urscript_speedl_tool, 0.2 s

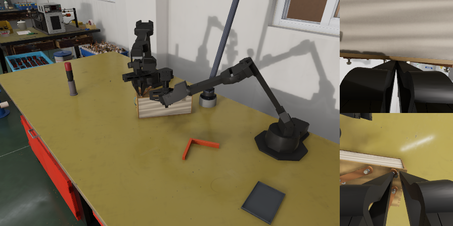R -142 521 1087, 2 100 -2, -91 1 -41, 11. L -25 529 1113, -9 31 95, -99 1 -10, 0. Camera 664, 0 50 86, 100 -1 0

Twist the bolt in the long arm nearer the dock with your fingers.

speedl(in_tool([-0.012, -0.003, -0.005, 0.01, -0.05, 0.01]), a=5) # right
rq_move(212) # right
speedl(in_tool([0.000, 0.000, 0.000, 0.00, 0.00, 0.00]), a=5) # left
rq_move(255) # left
